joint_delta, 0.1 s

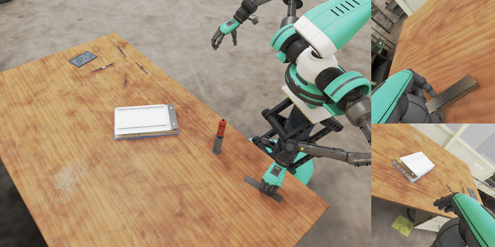R joints 64 134 -32 139 115 -53 23, 355 -348 282, 0 0 -100, 100 0 0, 96, tips 15 -12 123, 21 106 124, 4 106 125, -13 107 122, -28 104 102. L joints 77 83 -88 128 35 -72 91, 461 339 17, 0 0 -100, -85 -53 0, 19, tips 15 -23 125, 15 -70 126, 7 -44 74, -10 -40 66, -21 -39 60. Torso joints 181. Base. Camera 1077 796 1115, -28 -61 -74, -93 36 6

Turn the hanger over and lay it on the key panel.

R500500500500500500500500 L496497498496495503504501t500500500i500499500m500500500r500500501l500500500 B500500500
